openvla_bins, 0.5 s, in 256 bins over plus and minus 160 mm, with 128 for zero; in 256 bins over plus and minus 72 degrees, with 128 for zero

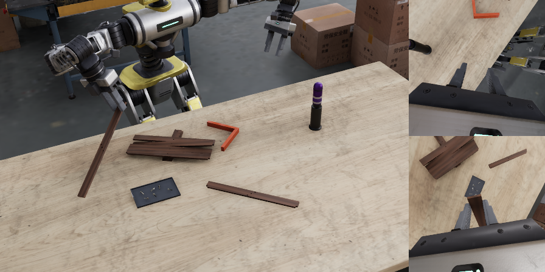R -258 -88 1517, 41 72 55, 78 4 -63, 27. L 264 -328 1965, -25 92 30, -69 -39 61, 45. Base. Camera 1139, -7 -81 -59

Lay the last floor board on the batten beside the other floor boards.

181 72 191 147 138 79 34 128 128 128 128 128 128 105 128 128 128
